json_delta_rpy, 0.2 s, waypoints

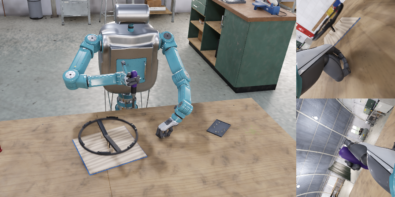R 576 -26 370, 52 75 41, 83 -56 -1, 0, tips 65 96 78, 21 30 78, 5 27 64. L 625 97 -5, 0 -2 -100, -19 98 -2, 0, tips 18 -41 105, 20 -54 107, 7 -45 63. Base. Camera 1921 -369 1093, -82 23 -52, 24 97 5

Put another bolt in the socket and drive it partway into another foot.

{"right": {"position": {"x": -5.1, "y": 8.3, "z": 11.7}, "rotation": {"roll": 1.6, "pitch": -2.2, "yaw": 2.5}, "thumb": {"thumb_x": -1.0, "thumb_y": -0.8, "thumb_z": 2.0}, "index": {"index_x": 1.0, "index_y": 1.1, "index_z": -12.0}, "middle": {"middle_x": 0.7, "middle_y": 5.6, "middle_z": -6.9}}, "left": {"position": {"x": -0.1, "y": 1.0, "z": 15.0}, "rotation": {"roll": 0.1, "pitch": -0.5, "yaw": 0.0}, "thumb": {"thumb_x": 0.0, "thumb_y": -1.9, "thumb_z": -0.9}, "index": {"index_x": 0.4, "index_y": 2.5, "index_z": -1.2}, "middle": {"middle_x": 0.0, "middle_y": 0.2, "middle_z": 0.1}}, "base": {"forward": 0.0, "left": -0.1, "turn_left": 0.0}}
